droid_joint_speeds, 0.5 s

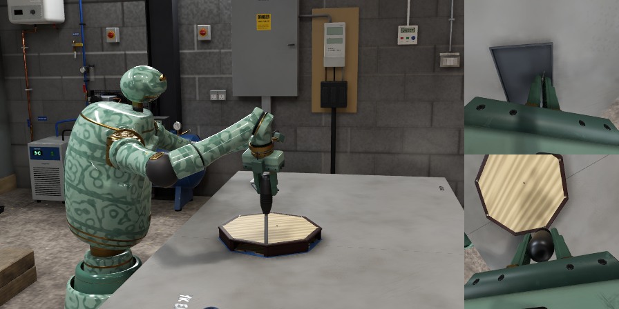R joints 99 66 -61 88 140 -125 8, 556 -398 963, 12 23 -96, 87 -49 -1, 36. L joints 65 43 -33 78 105 -135 -35, 592 397 775, 0 0 -100, -98 17 0, 6. Torso joints 184. Base. Camera 417 -1952 1373, 3 98 -19, 100 -3 -2

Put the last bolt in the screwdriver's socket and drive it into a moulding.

[-0.01, 0.01, 0.00, 0.01, -0.01, 0.01, -0.01, 0.77, 0.07, -0.02, -0.02, -0.06, 0.03, -0.04, 0.01, 1.00, 0.000, 0.000, 0.000, 0.000]
